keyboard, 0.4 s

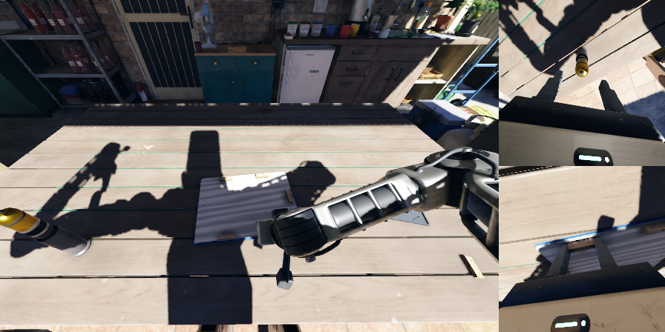R 69 452 182, -4 92 38, -99 0 -11, 46. L -457 239 145, 0 100 0, 71 0 -70, 68. Base. Head 1 47. Camera 480, 0 73 68, 100 0 0

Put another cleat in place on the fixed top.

R> f4 x10
